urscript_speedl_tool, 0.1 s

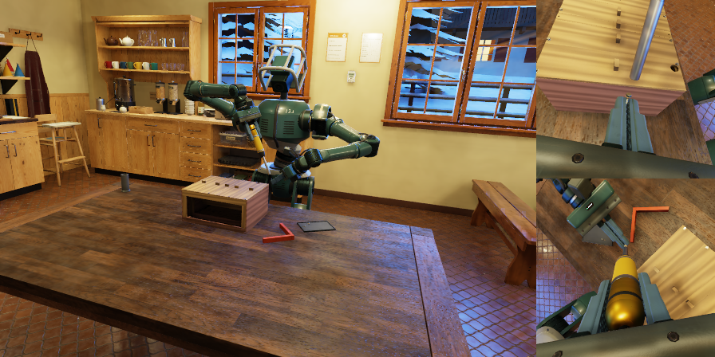R -45 226 1465, 40 89 -21, -77 20 -60, 31. L 47 404 1415, -70 60 38, 48 -1 88, 2. Base. Camera 1369, 1 27 96, 100 -5 0

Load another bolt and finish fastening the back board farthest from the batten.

speedl(in_tool([-0.003, 0.012, 0.054, 0.00, 0.00, 0.00]), a=5) # right
rq_move(254) # right
speedl(in_tool([0.000, 0.000, 0.000, 0.00, 0.00, 0.00]), a=5) # left
rq_move(255) # left
set_base([0.000, 0.000, 0.00])
